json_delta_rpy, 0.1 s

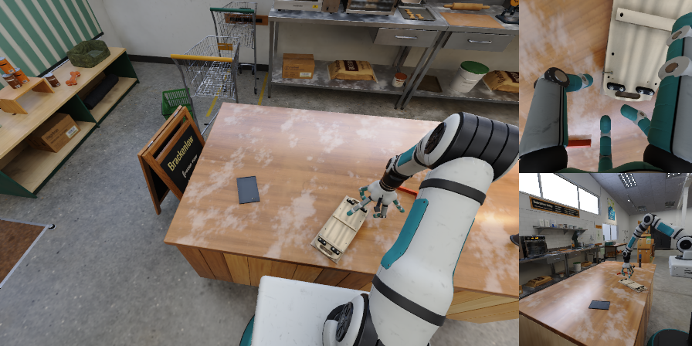R 568 -200 63, 0 0 -100, 98 21 0, 56, tips 0 -43 145, 113 -37 129, 19 26 134, -19 27 135, -110 -35 132. Base. Camera 18 197 900, 61 9 -78, 15 -99 0

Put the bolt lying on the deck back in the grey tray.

{"arm": {"grip": 0.24, "thumb": {"thumb_x": 0.0, "thumb_y": 3.2, "thumb_z": -3.5}, "middle": {"middle_x": -1.6, "middle_y": -2.2, "middle_z": 0.2}, "ring": {"ring_x": 1.7, "ring_y": -2.2, "ring_z": 0.3}}}
